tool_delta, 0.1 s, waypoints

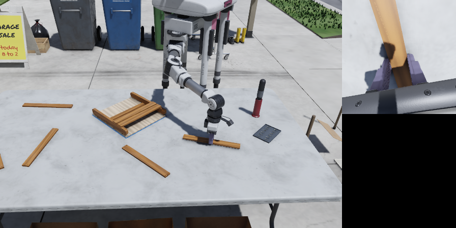R 232 945 1223, 0 100 0, -25 0 -97, 32. Base. Camera 1727, 1 54 84, 100 -2 0

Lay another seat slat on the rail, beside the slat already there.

R492502485500500500488
